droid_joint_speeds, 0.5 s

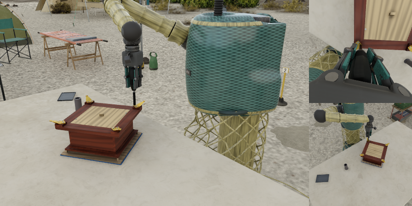R joints 119 19 76 120 -67 -74 51, 517 108 262, 0 1 -100, 68 -73 -1, 29. Torso joints 584. Base. Camera 788 1321 661, -27 -89 -37, -96 30 -1

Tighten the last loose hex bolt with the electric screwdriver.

[0.00, 0.00, 0.00, 0.00, 0.00, 0.00, 0.00, 1.00, 0.000, 0.000, 0.000, 0.000]
